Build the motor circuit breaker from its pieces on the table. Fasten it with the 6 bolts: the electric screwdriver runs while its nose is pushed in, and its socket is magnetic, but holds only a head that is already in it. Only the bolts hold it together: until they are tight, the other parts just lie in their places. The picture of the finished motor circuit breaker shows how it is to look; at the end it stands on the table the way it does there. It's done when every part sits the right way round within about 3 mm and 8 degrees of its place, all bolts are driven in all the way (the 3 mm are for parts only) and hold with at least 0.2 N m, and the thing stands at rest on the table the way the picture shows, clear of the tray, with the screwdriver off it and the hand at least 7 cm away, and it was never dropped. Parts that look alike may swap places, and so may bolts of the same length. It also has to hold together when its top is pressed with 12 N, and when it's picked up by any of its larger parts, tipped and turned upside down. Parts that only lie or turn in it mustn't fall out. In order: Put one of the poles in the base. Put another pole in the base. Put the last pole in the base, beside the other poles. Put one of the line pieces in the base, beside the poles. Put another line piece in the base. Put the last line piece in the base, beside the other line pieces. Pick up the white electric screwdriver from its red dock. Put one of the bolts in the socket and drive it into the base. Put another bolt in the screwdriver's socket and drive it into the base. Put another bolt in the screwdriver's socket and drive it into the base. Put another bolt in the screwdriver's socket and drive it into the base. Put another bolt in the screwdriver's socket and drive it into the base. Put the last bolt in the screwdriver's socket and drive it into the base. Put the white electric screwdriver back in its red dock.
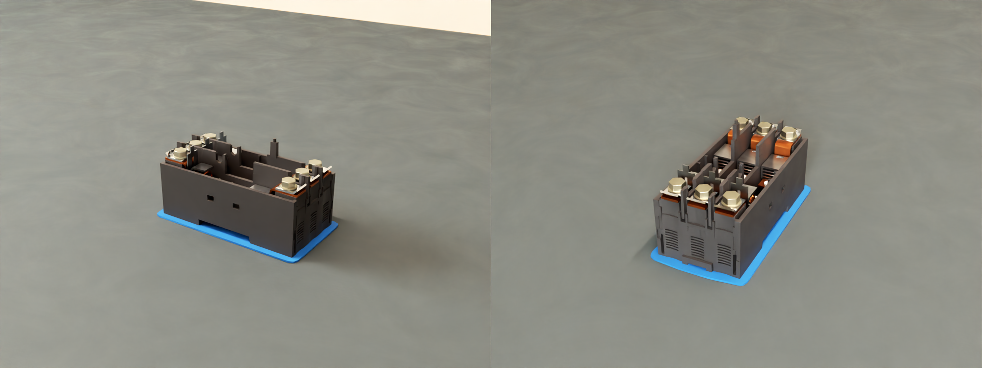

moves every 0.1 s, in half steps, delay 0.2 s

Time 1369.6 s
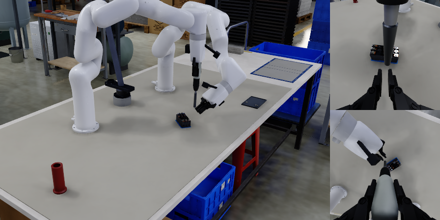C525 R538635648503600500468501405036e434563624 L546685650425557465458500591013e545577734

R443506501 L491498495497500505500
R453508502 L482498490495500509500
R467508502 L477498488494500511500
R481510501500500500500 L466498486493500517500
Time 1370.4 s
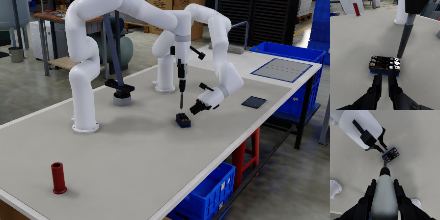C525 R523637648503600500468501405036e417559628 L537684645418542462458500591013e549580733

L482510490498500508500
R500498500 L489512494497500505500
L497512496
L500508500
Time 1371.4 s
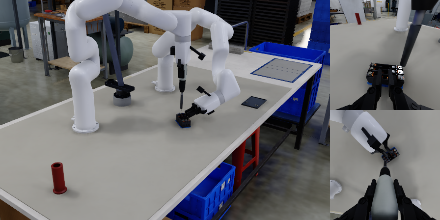C525 R523638648503600500468501405036e417559628 L532687643415533460458500591013e554586730

hold
L500502500
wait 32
R500502500
R500506500
R500510500
R500508500
R500508500
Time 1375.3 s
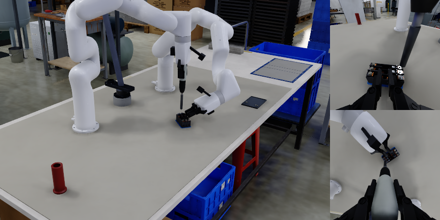C525 R523639648503600500468501405036e417559628 L532687643414533460458500591013e554586730

R498508499
R498508499
R500506500
R502504501
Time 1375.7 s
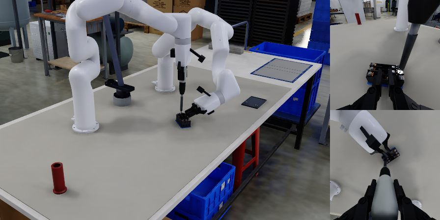C525 R523641648503600500468501405036e418559628 L532687643414533460458500591013e554586730

hold
R500500500
R500500500
R500502500
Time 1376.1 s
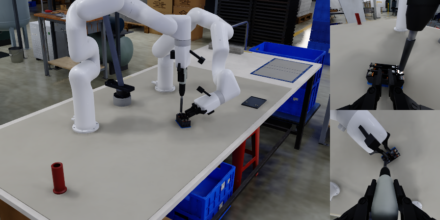C525 R523642648503600500468501405036e418559627 L532687643414533460458500591013e554586730

R500502500
R500504500
R501504498
R501504498
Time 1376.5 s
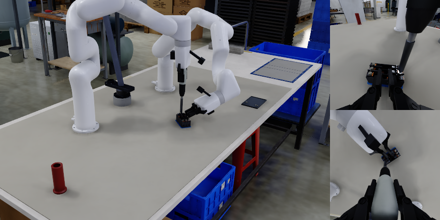C525 R523643648503600500468501405036e418559627 L532687643414533460458500591013e554586730

hold
R500498500 L500500500
hold
hold
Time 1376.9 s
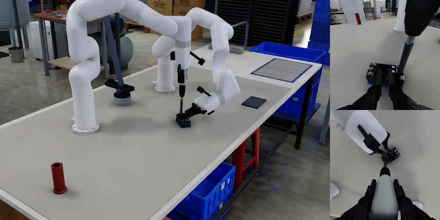C525 R523644648503600500468501405036e419559627 L532687643414533460458500591013e554586730

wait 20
R500500500
R502504501
R502508501
R500512500
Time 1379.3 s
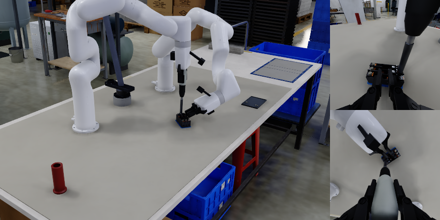C525 R523644648503600500468501405036e419559627 L532687643414533460458500591013e554586730

R498512499
hold
R500510500
R500512500
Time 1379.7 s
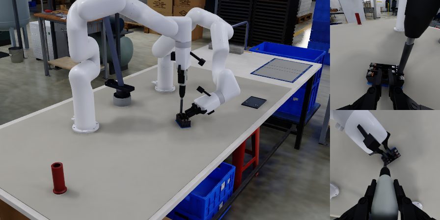C525 R523644648503600499468500405036e419559627 L532687643414533460458500591013e554586730

hold
R498512499
hold
hold
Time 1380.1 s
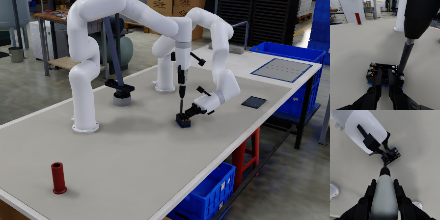C525 R523645648502600499468500405036e420559627 L532687643414533460458500591013e554586730

hold
R498512499
hold
hold
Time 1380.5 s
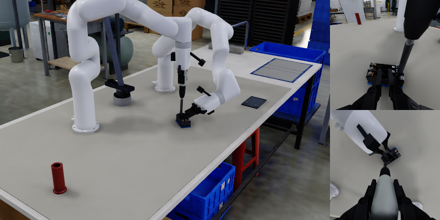C525 R523645648502600500468500405036e420559627 L532687643414533460458500591013e554586730

R500512500
hold
R498512499
R498512499
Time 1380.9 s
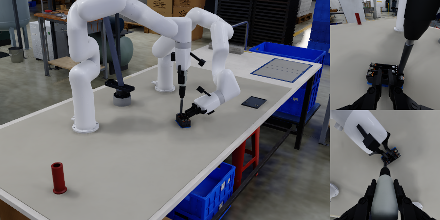C525 R523645648502600499468500405036e420559627 L532687643414533460458500591013e554586730

hold
hold
R498512499
hold
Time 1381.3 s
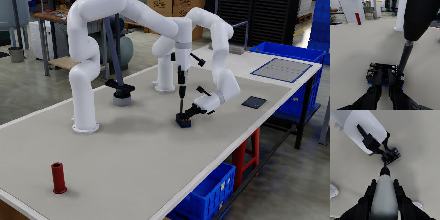C525 R523645648502600499468500405036e420559627 L532687643414533460458500591013e554586730

hold
R498512499
hold
hold
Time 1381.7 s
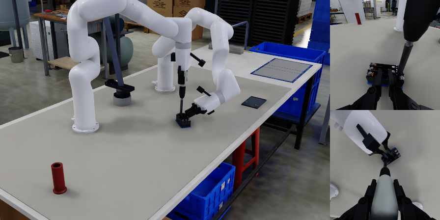C525 R523645648502600500468500405036e420559627 L532687643414533460458500591013e554586730

hold
R498512499
hold
hold
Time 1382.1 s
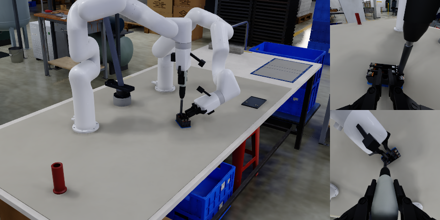C525 R523646648502600500468500405036e420559627 L532687643414533460458500591013e554586730

R498512499
hold
R500512500
hold
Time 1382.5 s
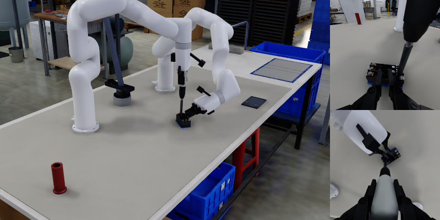C525 R523646648503600500468500405036e420559627 L532687643414533460458500591013e554586730

R498512499
R498512499
hold
hold
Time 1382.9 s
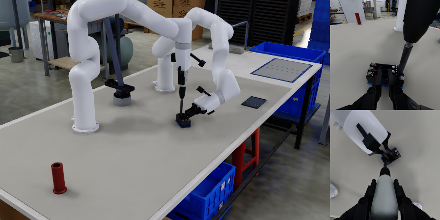C525 R523646648502600499469500405036e420559627 L532687643414533460458500591013e554586730

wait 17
L500502500
hold
R500510500 L500504500
R500506500
R500500500
R498496499
R500490500
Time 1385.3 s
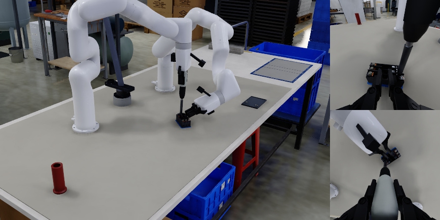C525 R523646648502600499468500405036e420559627 L532687643414533460458500591013e554586730

R500480500
R502466501
R502462501
R498476499
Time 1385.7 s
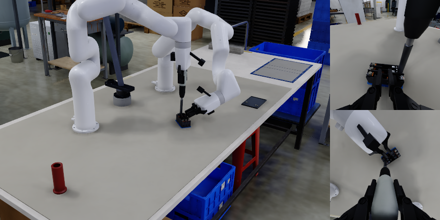C525 R523644648503600500468501405036e419559627 L532687643414533460458500591013e554587730

R498482499
hold
hold
hold
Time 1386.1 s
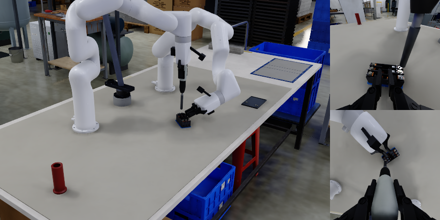C525 R523638648503600500468501405036e417559628 L532687643414533460458500591013e554587730

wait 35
L500502500
L501496503
L506488506
L514480508501498498500
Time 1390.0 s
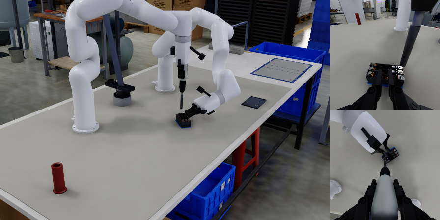C525 R523638648503600500468501405036e417559628 L532687643414533460458500591013e554587730

L527476513505494498500
L539474521510488499505
L554478531517480498500
R503496499 L565480540525472495500
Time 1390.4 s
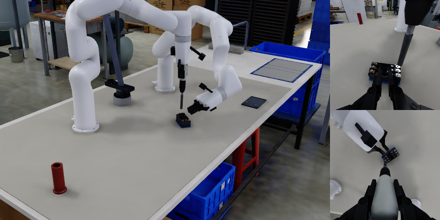C525 R523638648503600500468501405036e417559628 L536682645416535458455498589013e552583733

R510492499 L575484545531464494496
R519488499 L579488552535460494500
R530484498 L579494556538456493500
R539480499 L582496558539456491500
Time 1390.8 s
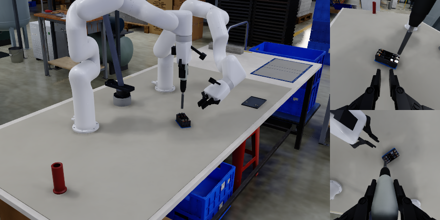C525 R524637648503600500468501405036e418559627 L551678654428547448436484575016e546575739

R550476500 L579496561539456491500
R553476499 L580496559539454491500
R548480499 L580500557539456491500
R542484498 L582502558541456492500
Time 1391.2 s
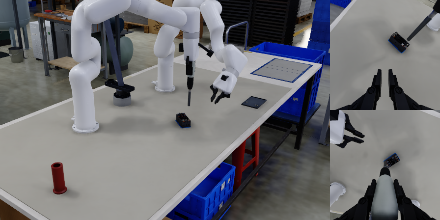C525 R534633648503600500468501405036e426560625 L568677667450566444414471542014e535567745

R530490500 L586504560541456492500
R518494501 L586508560540456490500
R509496500 L587512558540456490500
L582514554541456491500
